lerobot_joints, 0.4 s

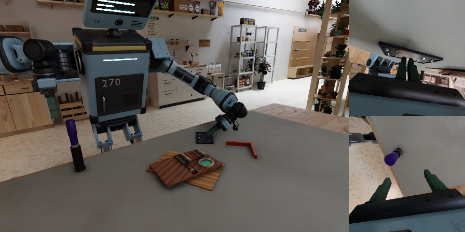R joints 118 77 -87 134 -81 96 -29, 338 -331 282, 0 0 -100, 100 -7 0, 85. L joints 55 50 -45 62 105 -102 57, 393 376 29, -44 -65 -62, 83 -56 0, 6. Torso joints 458. Base. Camera 1143 -336 472, -80 51 -31, 55 83 -3
{"right_j1.pos": 117.9, "right_j2.pos": 77.2, "right_j3.pos": -87.1, "right_j4.pos": 133.8, "right_j5.pos": -81.4, "right_j6.pos": 96.4, "right_j7.pos": -28.8, "right_grip.pos": 77, "left_j1.pos": 54.6, "left_j2.pos": 50.3, "left_j3.pos": -44.6, "left_j4.pos": 61.8, "left_j5.pos": 105.3, "left_j6.pos": -102.5, "left_j7.pos": 56.5, "left_grip.pos": 6, "t1.pos": 458.2, "forward.pos": 0.0, "left.pos": 0.0, "turn_left.pos": 0.0}

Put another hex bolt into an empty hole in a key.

{"right_j1.pos": 117.9, "right_j2.pos": 77.3, "right_j3.pos": -87.0, "right_j4.pos": 133.7, "right_j5.pos": -81.3, "right_j6.pos": 96.4, "right_j7.pos": -28.8, "right_grip.pos": 77, "left_j1.pos": 58.6, "left_j2.pos": 53.7, "left_j3.pos": -47.2, "left_j4.pos": 83.2, "left_j5.pos": 98.2, "left_j6.pos": -93.7, "left_j7.pos": 75.4, "left_grip.pos": 0, "t1.pos": 457.7, "forward.pos": 0.0, "left.pos": 0.1, "turn_left.pos": 0.0}
